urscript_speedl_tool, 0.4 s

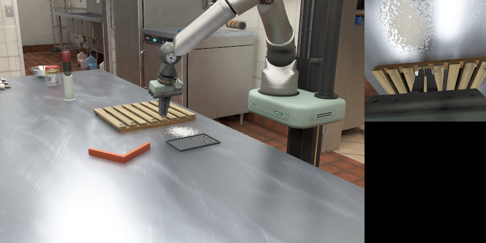R -70 401 1398, -13 96 24, -87 0 -50, 6. Base. Camera 455, 0 30 95, 100 0 0

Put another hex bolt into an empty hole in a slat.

speedl(in_tool([0.004, -0.002, 0.013, 0.00, 0.00, 0.00]), a=5)
rq_move(255)
set_base([0.000, 0.000, 0.000])
